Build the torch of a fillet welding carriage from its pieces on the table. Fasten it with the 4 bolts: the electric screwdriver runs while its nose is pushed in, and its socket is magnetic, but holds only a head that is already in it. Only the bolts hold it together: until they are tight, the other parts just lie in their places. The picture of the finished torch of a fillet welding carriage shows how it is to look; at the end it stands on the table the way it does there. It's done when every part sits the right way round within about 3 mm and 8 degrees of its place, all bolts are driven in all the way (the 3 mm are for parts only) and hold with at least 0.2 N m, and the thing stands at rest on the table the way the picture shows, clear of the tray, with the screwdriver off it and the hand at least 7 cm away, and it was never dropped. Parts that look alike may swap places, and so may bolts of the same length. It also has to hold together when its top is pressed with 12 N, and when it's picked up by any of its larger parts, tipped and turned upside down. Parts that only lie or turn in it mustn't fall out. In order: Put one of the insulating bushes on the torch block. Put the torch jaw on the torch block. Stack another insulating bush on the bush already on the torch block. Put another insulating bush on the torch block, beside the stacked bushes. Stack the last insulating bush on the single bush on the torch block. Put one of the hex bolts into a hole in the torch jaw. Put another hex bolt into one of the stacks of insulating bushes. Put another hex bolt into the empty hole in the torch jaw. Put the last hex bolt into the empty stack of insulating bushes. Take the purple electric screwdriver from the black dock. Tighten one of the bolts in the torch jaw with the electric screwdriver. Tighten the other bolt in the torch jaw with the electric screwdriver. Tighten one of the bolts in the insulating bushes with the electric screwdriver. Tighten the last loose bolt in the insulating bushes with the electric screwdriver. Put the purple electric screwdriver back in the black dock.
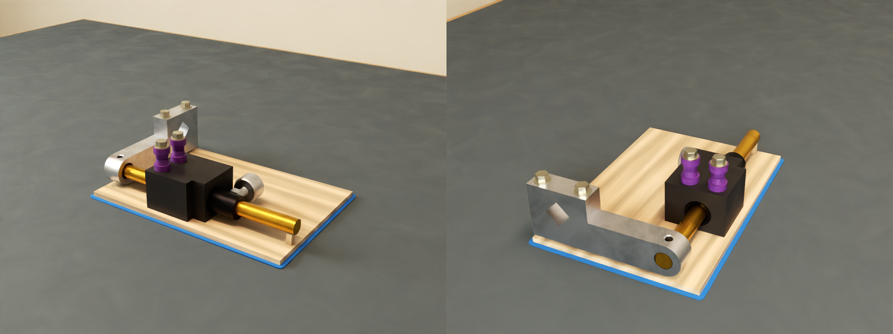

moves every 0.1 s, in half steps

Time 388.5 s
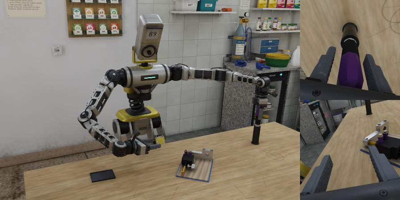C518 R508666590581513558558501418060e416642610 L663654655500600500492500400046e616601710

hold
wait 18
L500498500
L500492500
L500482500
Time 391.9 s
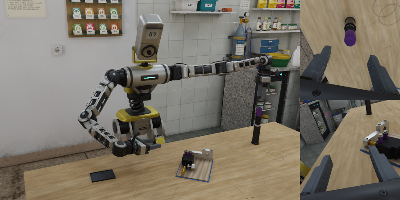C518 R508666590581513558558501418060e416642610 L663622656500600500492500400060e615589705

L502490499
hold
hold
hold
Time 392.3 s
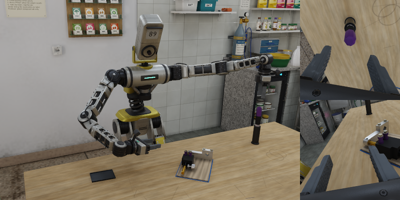C518 R508666590581513558558501418060e416642610 L663620656500600500492500400060e615588704

hold
hold
hold
hold
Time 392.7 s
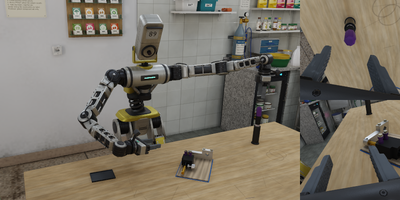C518 R508666590581513558558501418060e416642610 L663620656500600500492500400060e615588704

done
